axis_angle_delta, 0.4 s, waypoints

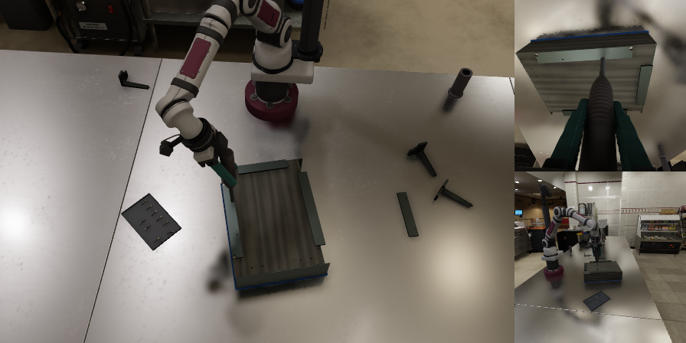R 424 -70 221, -1 41 -91, -100 -7 -2, 32. Camera 981 36 1108, -54 -5 -84, -8 100 0

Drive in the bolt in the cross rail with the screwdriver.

position: -0.2 0.1 -0.4; rotation: 0.30 0.95 0.00 1.0; gripper: 0.0
